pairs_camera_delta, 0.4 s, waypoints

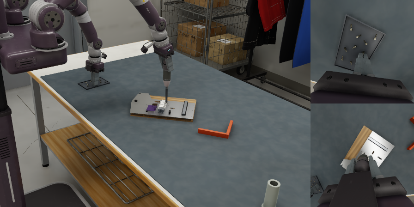R 58 -171 1760, 22 78 58, 55 39 -74, 39. L -328 -112 2044, -6 91 41, 79 30 -54, 2. Base. Camera 845, 2 -89 -45

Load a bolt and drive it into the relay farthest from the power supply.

R: position x=-1 y=+3 z=+1 rotation rx=+0.1 ry=+0.1 rz=-0.1 grip=-10 | L: position x=+0 y=+0 z=+0 rotation rx=+0.1 ry=+0.0 rz=-0.1 grip=-2 | base forward=+0 left=+0 turn_left=+0.0
